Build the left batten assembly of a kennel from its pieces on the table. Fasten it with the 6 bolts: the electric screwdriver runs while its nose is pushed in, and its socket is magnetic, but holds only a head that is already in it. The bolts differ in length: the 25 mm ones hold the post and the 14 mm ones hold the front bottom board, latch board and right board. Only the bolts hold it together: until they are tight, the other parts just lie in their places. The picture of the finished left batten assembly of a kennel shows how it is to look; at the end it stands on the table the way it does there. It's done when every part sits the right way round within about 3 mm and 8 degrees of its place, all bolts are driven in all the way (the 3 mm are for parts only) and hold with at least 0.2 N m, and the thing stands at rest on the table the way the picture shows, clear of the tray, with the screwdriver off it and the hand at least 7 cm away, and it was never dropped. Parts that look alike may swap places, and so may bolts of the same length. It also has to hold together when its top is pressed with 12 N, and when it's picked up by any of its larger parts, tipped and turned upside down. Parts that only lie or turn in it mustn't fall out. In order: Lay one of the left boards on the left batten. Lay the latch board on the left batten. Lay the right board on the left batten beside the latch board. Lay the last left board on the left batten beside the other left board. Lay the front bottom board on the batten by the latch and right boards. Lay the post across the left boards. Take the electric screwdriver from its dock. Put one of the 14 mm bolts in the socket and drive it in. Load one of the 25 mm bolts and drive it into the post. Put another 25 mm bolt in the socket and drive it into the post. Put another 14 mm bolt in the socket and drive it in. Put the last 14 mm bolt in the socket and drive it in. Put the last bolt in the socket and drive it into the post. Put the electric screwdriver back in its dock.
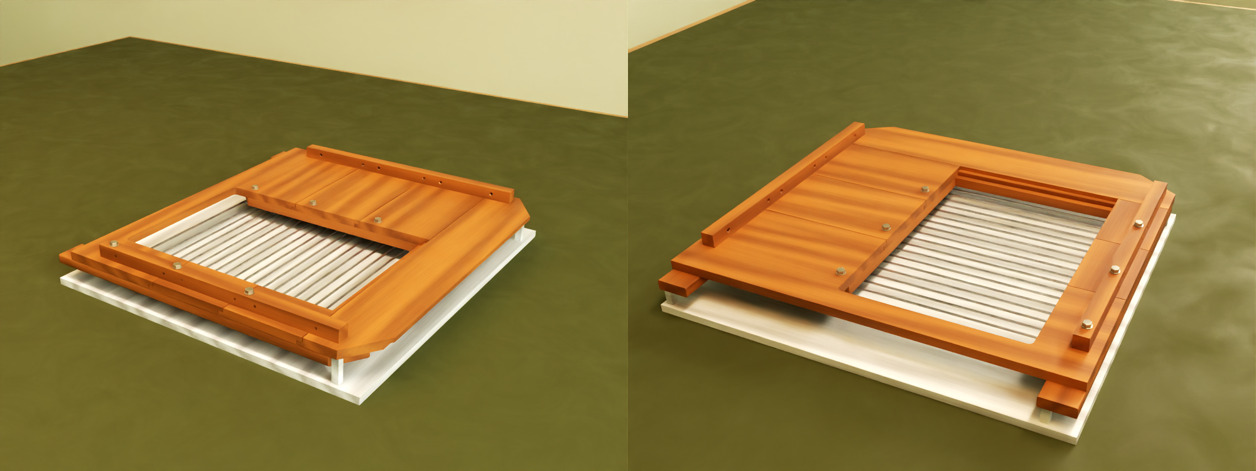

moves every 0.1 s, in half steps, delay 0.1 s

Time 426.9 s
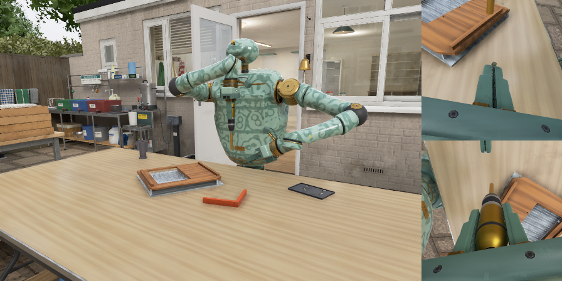C511 R521535563500600499460500408031e461501599 L532580556425539554561508579001e642537544

L427484544535494524500
L443486534527496520500
L458490523519496514500e472554517
L475494514510498507500
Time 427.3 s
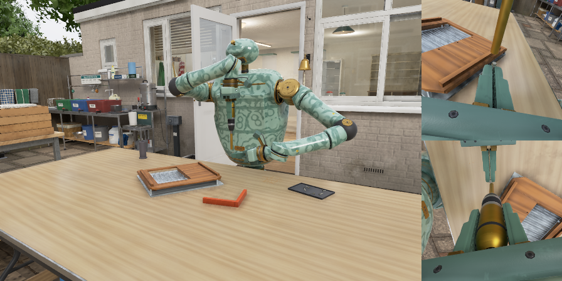C511 R521535563500600500460500408031e461501599 L520577563419516557558501582001e634550546

L490498505
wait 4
L499498502
hold
hold
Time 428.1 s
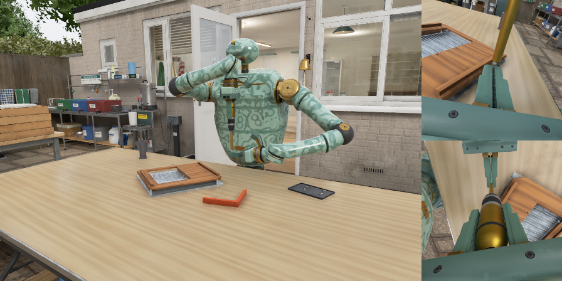C511 R521535563500600500460500408031e461501599 L518577564419514557558500582001e633552546

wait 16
R497500503
R491504510
R488506511
R492506506
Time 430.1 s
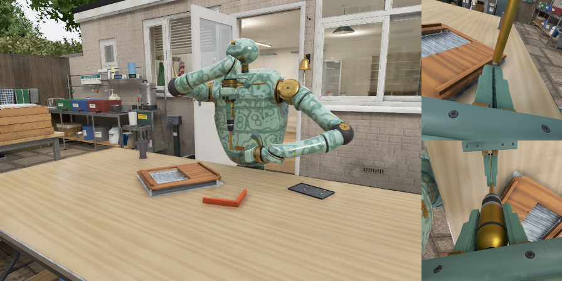C511 R520536564500600499460500408031e459502600 L518577564419514557558500582001e633552546

R497506503
R499506502
R500508500
R500512500
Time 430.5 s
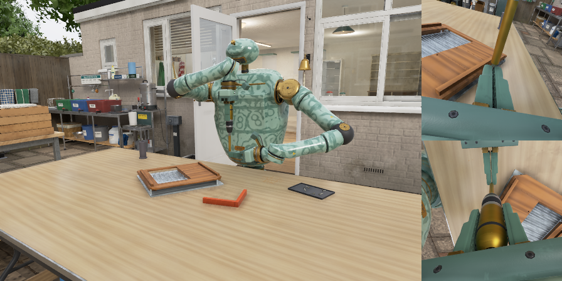C511 R519538565500600500460500408031e458503600 L518577564419515557558500582001e633552546

R502514501
R502516501
R502512501
R500504500
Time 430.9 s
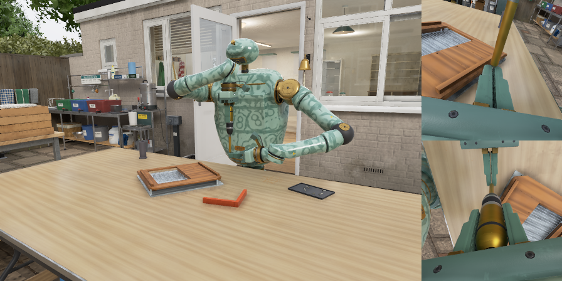C511 R519540564500600499460500408031e458505600 L518577564419515557558500582001e633552546

R500498500
R499496502
R501496502
hold
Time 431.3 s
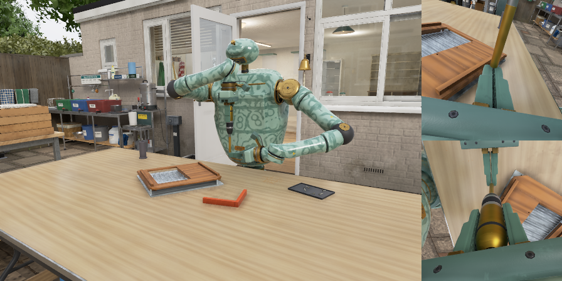C511 R519539564500600500460500408031e459504600 L518577564419515557558500582001e633552546

hold
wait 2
R499500502
hold
hold
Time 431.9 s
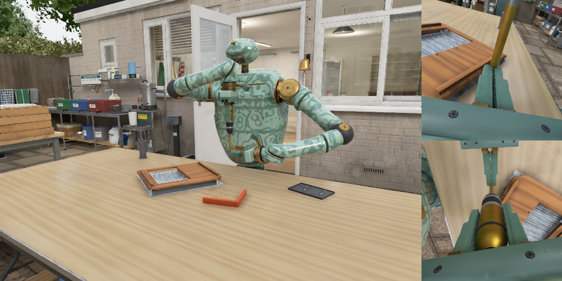C511 R519539565500600499460500408031e458504600 L518577564419514557558500582001e633552546

hold
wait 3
L500498500499500502516
hold
hold
